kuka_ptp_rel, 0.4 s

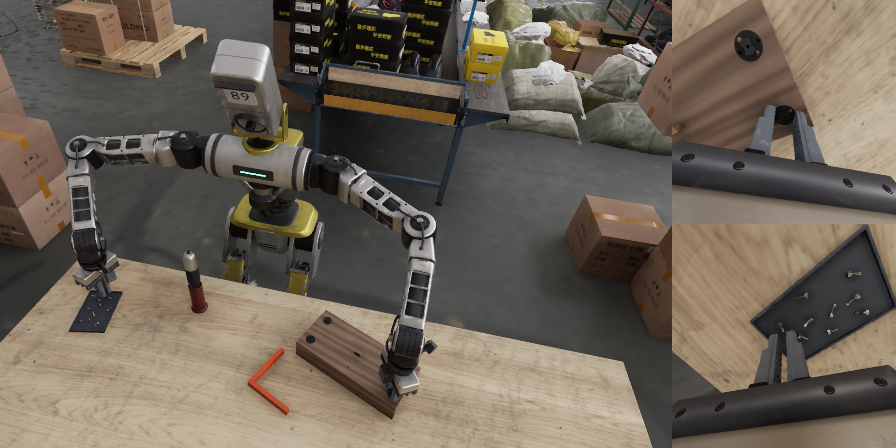R joints 73 79 -97 109 -104 72 -43, 355 -394 36, -2 -6 -100, 97 -23 -1, 8. L joints 86 61 -104 64 -84 74 121, 486 479 73, -2 -1 -100, 88 48 -2, 22. Torso joints 384. Base. Camera 1074 384 1077, -75 -11 -65, -20 98 7

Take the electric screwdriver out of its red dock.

R: GRIP(9.0)
L: PTP_REL {A1 2.33, A2 0.94, A3 0.64, A4 1.40, A5 -0.49, A6 2.76, A7 0.54}
